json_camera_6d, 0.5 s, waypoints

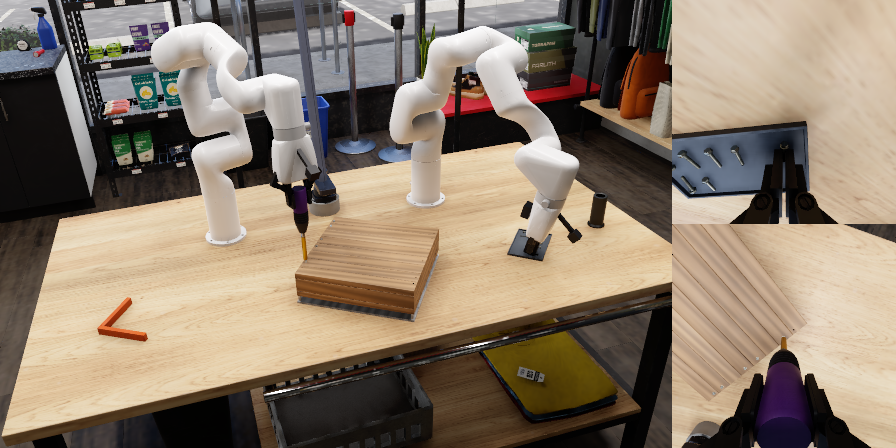R -90 -68 1498, 11 91 40, -85 29 -43, 36. L 540 61 1699, -11 80 58, -55 44 -71, 2. Camera 946, -6 -87 -49
{"right": {"position": [-0.090, -0.068, 1.498], "rotation": [0.507, 0.298, -0.809, -0.855, 0.294, -0.427], "gripper": 0.036}, "left": {"position": [0.540, 0.061, 1.699], "rotation": [0.826, 0.404, -0.394, -0.553, 0.438, -0.709], "gripper": 0.002}}

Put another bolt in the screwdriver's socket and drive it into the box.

{"right": {"position": [-0.091, -0.090, 1.486], "rotation": [0.507, 0.301, -0.807, -0.855, 0.294, -0.427], "gripper": 0.000}, "left": {"position": [0.540, 0.061, 1.699], "rotation": [0.826, 0.404, -0.393, -0.552, 0.438, -0.709], "gripper": 0.000}}
